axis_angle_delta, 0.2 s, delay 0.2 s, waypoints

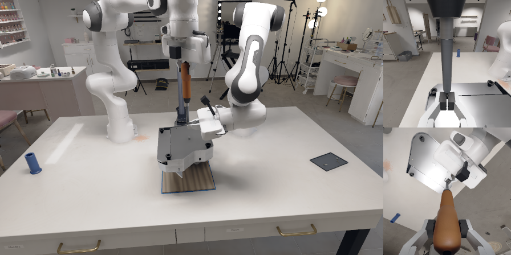R 500 9 496, 0 1 -100, 79 61 0, 35. L 500 20 285, 0 -99 -11, -100 0 0, 2. Camera 1289 -27 695, -88 6 -47, 7 100 -2

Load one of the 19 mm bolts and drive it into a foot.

right position: 0.0 0.0 -0.1; rotation: -0.01 0.01 -1.00 19.2; gripper: 2.5
left position: 0.0 0.0 0.0; rotation: -0.54 -0.07 0.84 0.1; gripper: 0.0
